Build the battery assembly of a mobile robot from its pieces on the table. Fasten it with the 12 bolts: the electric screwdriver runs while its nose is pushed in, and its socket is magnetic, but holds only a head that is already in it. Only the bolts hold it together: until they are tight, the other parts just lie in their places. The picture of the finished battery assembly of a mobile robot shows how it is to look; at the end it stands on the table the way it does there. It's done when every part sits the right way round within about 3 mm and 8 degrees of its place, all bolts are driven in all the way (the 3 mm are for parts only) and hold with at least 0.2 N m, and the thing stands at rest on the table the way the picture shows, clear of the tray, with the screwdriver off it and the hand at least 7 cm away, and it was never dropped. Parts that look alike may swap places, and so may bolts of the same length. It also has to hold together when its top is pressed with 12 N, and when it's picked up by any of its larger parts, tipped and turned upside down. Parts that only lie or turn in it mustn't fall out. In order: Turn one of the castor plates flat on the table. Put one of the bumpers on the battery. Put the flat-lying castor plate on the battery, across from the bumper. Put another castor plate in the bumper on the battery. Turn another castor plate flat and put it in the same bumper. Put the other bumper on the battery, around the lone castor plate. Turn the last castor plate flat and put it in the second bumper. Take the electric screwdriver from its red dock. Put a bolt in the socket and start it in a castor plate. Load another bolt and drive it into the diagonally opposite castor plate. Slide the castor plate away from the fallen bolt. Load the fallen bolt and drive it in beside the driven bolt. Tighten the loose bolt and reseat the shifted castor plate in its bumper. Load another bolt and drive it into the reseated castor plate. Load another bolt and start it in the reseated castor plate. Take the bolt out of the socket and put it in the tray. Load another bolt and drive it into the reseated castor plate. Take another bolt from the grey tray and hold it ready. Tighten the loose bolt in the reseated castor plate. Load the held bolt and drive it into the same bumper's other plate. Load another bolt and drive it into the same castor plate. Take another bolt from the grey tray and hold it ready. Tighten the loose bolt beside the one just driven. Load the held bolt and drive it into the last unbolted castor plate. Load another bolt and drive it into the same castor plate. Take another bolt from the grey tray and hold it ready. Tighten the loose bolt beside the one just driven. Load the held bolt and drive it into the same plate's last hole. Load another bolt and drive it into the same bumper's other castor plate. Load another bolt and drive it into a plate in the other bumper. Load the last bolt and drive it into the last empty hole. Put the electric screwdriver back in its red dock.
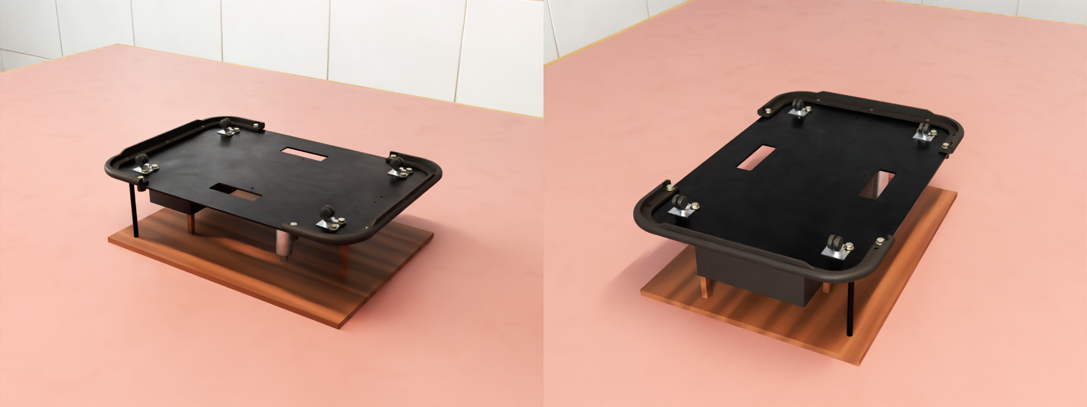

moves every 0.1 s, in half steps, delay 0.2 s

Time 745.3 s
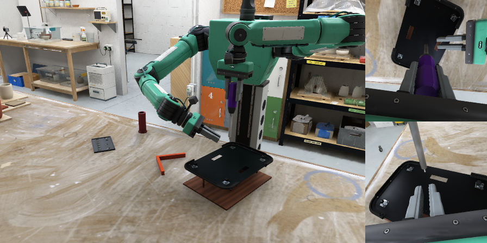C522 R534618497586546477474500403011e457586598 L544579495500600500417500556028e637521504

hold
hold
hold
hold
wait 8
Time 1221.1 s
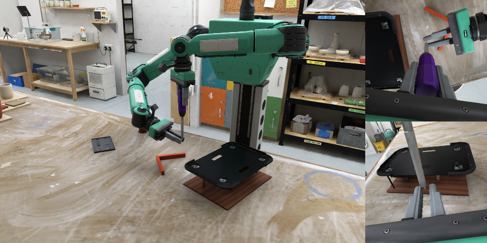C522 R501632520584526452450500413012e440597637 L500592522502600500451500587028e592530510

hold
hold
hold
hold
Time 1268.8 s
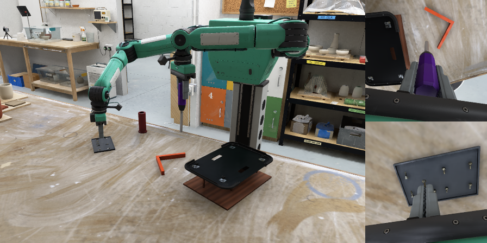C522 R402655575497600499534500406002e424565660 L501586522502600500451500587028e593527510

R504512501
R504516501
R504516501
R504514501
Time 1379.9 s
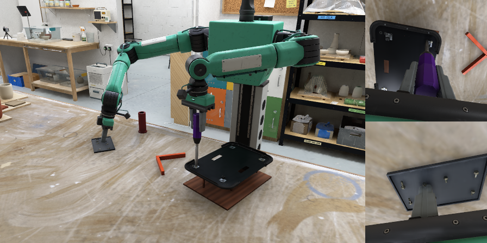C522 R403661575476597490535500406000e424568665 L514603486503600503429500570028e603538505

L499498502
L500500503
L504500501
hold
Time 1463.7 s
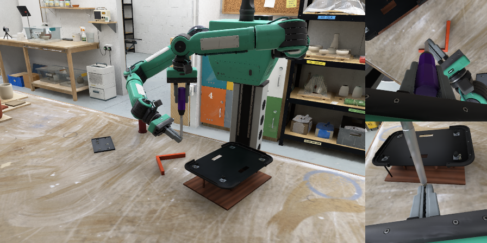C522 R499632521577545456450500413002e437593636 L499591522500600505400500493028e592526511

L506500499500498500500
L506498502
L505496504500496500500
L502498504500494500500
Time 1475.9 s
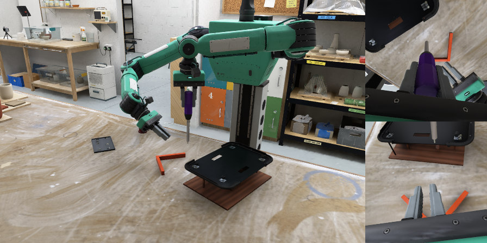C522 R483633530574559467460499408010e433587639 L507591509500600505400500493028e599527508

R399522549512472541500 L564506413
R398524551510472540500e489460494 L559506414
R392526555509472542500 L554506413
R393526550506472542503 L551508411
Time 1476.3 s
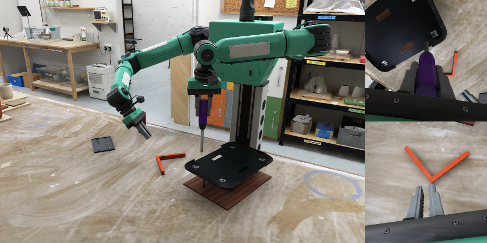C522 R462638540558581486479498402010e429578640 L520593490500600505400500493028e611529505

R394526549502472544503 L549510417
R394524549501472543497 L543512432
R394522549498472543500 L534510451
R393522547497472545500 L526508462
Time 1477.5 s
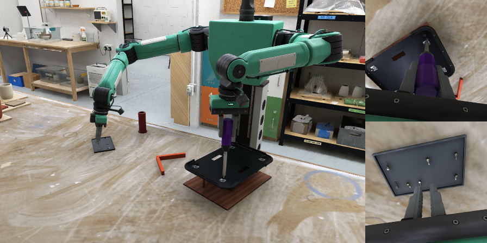C522 R398654568480598492537500407013e424567658 L536599464500600504400500493028e619535502

R496502502
hold
hold
R503496500500500500503
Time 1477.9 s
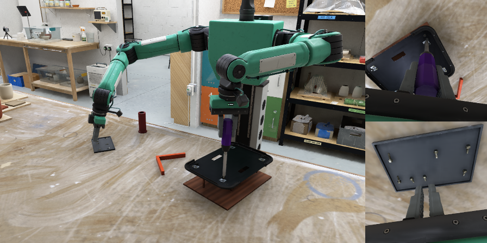C522 R395656569476597490539500408010e424567660 L536599464500600504400500493028e619535502

R502496501500500500503
R502496501500500500497
hold
hold
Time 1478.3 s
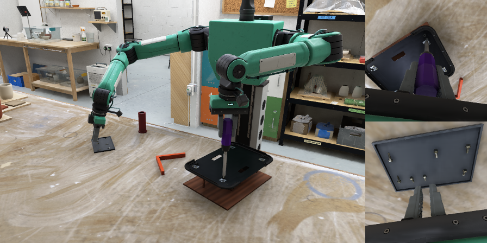C522 R395656569476597490539500408009e424567659 L536599464500600504400500493028e619535502

hold
hold
hold
hold
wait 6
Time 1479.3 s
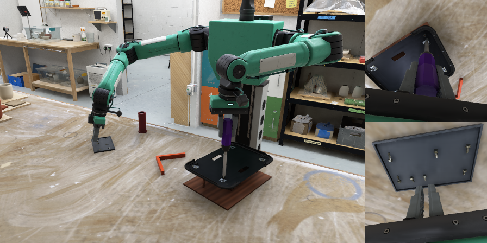C522 R395656569476597490539500408009e424567659 L536599464500600504400500493028e619535502

hold
hold
hold
hold
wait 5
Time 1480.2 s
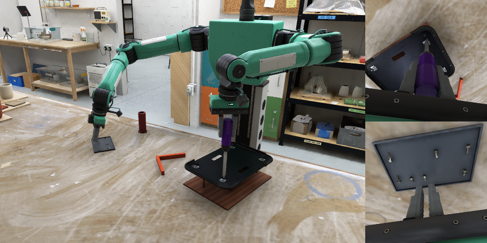C522 R395656569476597490539500408009e424567659 L536599464500600504400500493028e619535502

hold
hold
hold
hold
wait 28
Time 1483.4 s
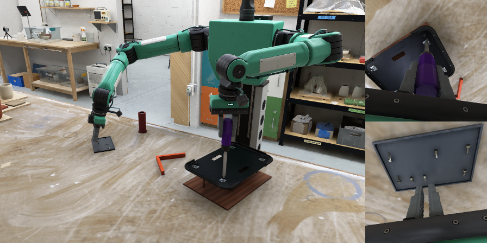C522 R395656569476597490539500408009e424567659 L536599464500600504400500493028e619535502

hold
hold
hold
hold
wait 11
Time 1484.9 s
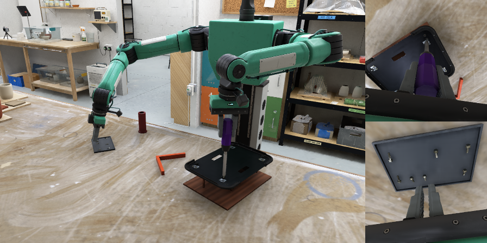C522 R395656569476597490539500408009e424567659 L536599464500600504400500493028e619535502

hold
hold
hold
hold
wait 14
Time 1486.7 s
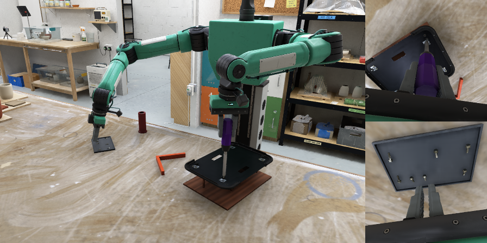C522 R395656569476597490539500408009e424567659 L536599464500600504400500493028e619535502

hold
hold
hold
hold
hold
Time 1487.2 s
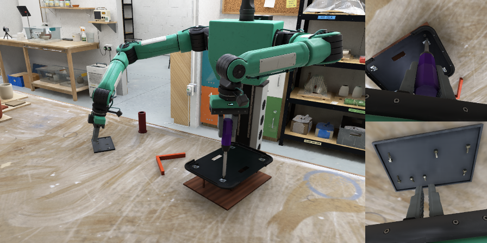C522 R395656569476597490539500408009e424567659 L536599464500600504400500493028e619535502

hold
hold
hold
hold
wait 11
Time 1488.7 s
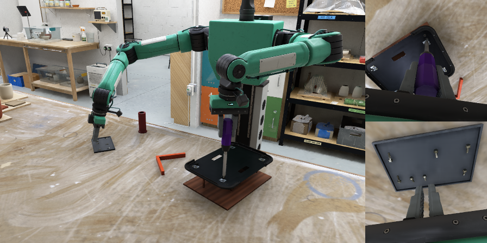C522 R395656569476597490539500408009e424567659 L536599464500600504400500493028e619535502

hold
hold
hold
hold
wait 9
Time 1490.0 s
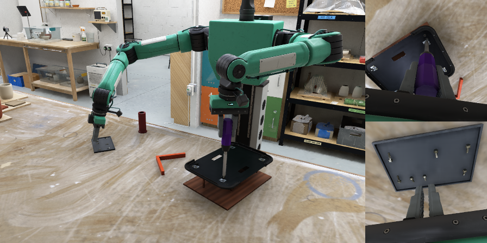C522 R395656569476597490539500408009e424567659 L536599464500600504400500493028e619535502

hold
hold
hold
hold
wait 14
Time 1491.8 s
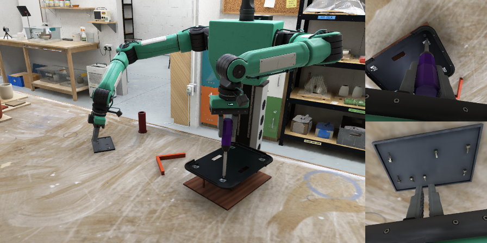C522 R395656569476597490539500408009e424567659 L536599464500600504400500493028e619535502

hold
hold
hold
hold
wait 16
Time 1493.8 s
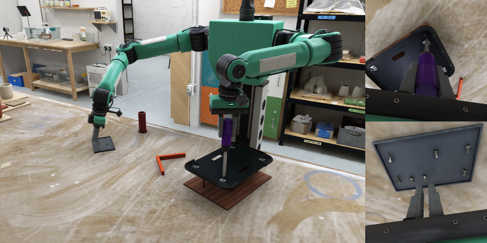C522 R395656569476597490539500408009e424567659 L536599464500600504400500493028e619535502

hold
hold
hold
hold
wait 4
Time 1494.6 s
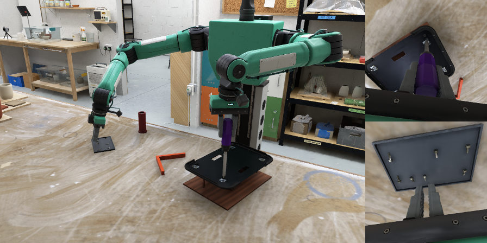C522 R395656569476597490539500408009e424567659 L536599464500600504400500493028e619535502

hold
hold
hold
hold
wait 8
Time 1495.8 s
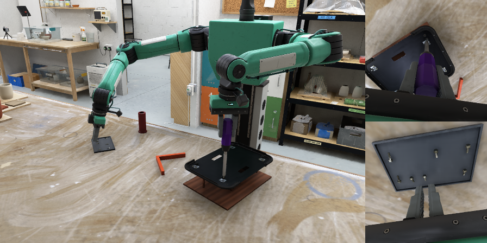C522 R395656569476597490539500408009e424567659 L536599464500600504400500493028e619535502

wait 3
L502498501
R504500501 L502500501
R504504501 L502504501
R504510501 L502506501
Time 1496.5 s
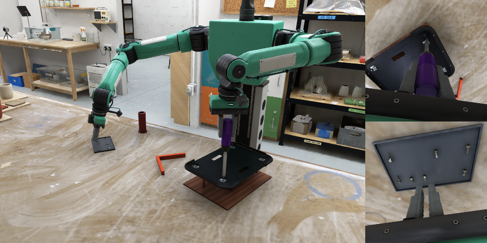C522 R395656569476597490539500408009e424567659 L535599464500600504400500493028e619535502

R503512500 L503508502
R504514501 L503508502
R504512501 L504506501
R502510501
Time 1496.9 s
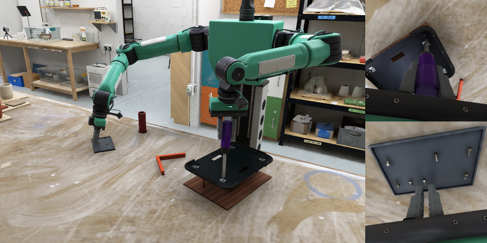C522 R395659568476597490539500408009e424568659 L535601464500600504400500493028e619536502

R500504500 L502500501
R502500501 L502500501
hold
L504498501
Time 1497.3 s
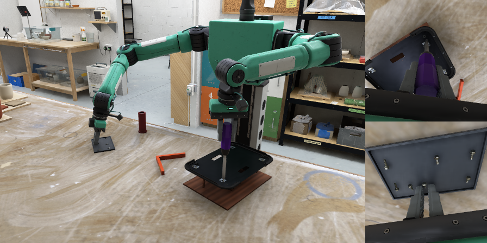C522 R395661568476597490539500408009e424569658 L535603464500600504400500493028e619537502

R502500501499500502497 L503498502
L499498504
L498498503
R503500502500500500497 L500498500
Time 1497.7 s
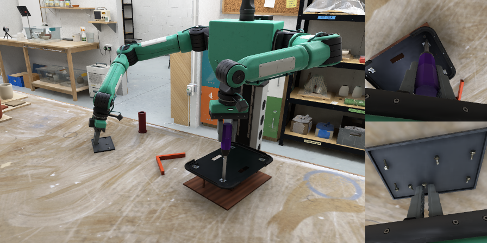C522 R395661569476596490539500408002e424569658 L536603464500600504400500493028e619537502

L506498499
hold
R503500500500500500506
L498496503
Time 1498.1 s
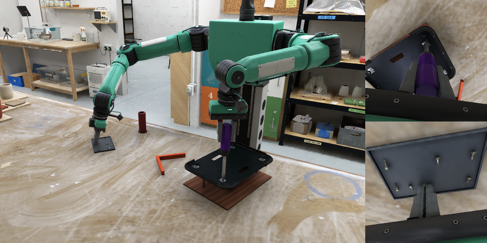C522 R395661569476596489539500408001e424569659 L535603464500600505400500493028e619537502

hold
L502498501
L506498499
hold
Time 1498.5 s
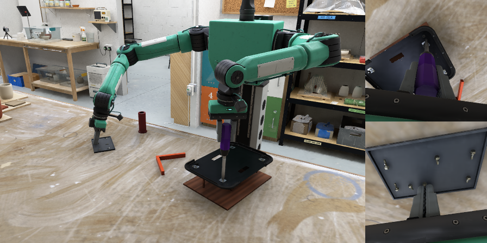C522 R395661569476596490539500408002e424569658 L535603464500600504400501493028e618537502

L503498502
hold
hold
hold
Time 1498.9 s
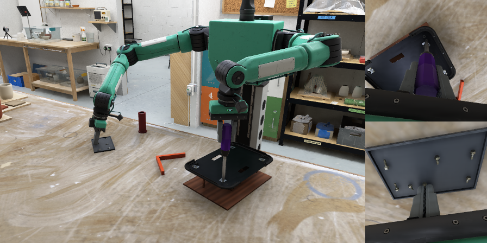C522 R395661569476596490539500408002e424569658 L535603464500600504400500493028e619537502

hold
hold
hold
hold
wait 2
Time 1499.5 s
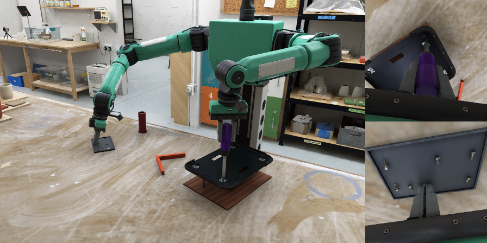C522 R395661569476596490539500408002e424569658 L535603464500600504400500493028e619537502

hold
hold
hold
hold
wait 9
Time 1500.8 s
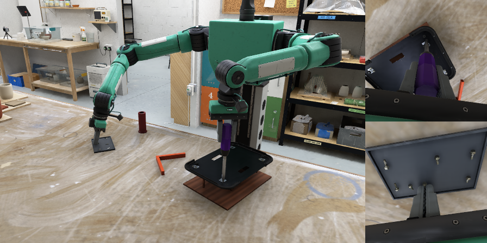C522 R395661569476596490539500408002e424569658 L535603464500600504400500493028e619537502

hold
hold
hold
hold
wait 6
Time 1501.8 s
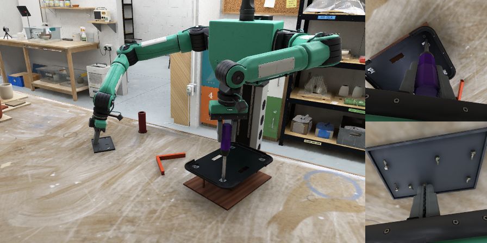C522 R395661569476596490539500408002e424569658 L535603464500600504400500493028e619537502

hold
hold
hold
hold
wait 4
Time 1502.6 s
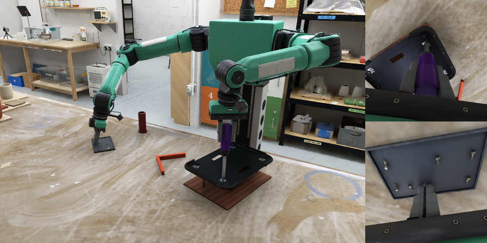C522 R395661569476596490539500408002e424569658 L535603464500600504400500493028e619537502

hold
hold
hold
hold
hold
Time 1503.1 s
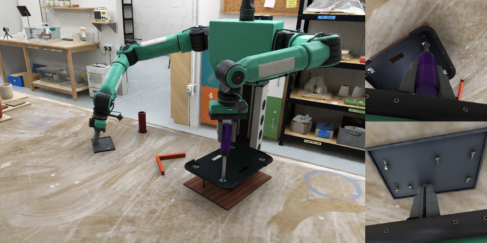C522 R395661569476596490539500408002e424569658 L535603464500600504400500493028e619537502

hold
hold
hold
hold
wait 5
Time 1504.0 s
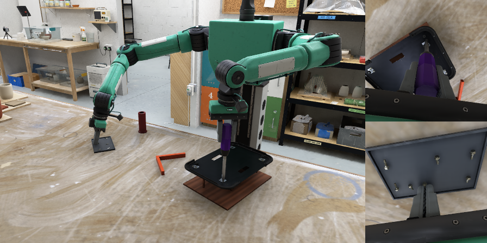C522 R395661569476596490539500408002e424569658 L535603464500600504400500493028e619537502

hold
hold
hold
hold
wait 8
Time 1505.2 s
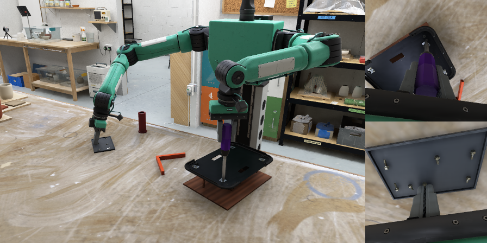C522 R395661569476596490539500408002e424569658 L535603464500600504400500493028e619537502

hold
hold
hold
hold
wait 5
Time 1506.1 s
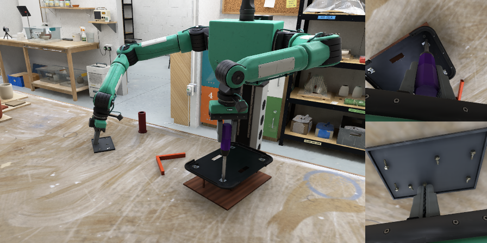C522 R395661569476596490539500408002e424569658 L535603464500600504400500493028e619537502

hold
hold
hold
hold
